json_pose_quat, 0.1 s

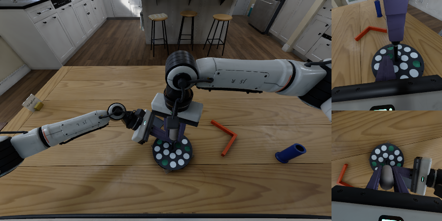R 369 -29 145, 0 0 -100, 34 94 0, 33. L 400 -30 43, -15 -81 -56, -98 18 0, 0. Base. Head 0 50. Camera 146 0 547, 64 0 -77, 0 -100 0
{"right": {"position": [0.369, -0.029, 0.145], "rotation": [0.000, -0.170, -0.985, -0.002], "gripper": 0.033}, "left": {"position": [0.400, -0.030, 0.043], "rotation": [0.358, 0.566, -0.679, 0.300], "gripper": 0.000}, "base": [0.000, 0.000, 0.000], "head": [-0.001, 0.873]}

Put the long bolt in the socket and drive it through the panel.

{"right": {"position": [0.370, -0.030, 0.141], "rotation": [0.000, -0.171, -0.985, -0.001], "gripper": 0.000}, "left": {"position": [0.400, -0.029, 0.038], "rotation": [0.356, 0.568, -0.680, 0.296], "gripper": 0.004}}
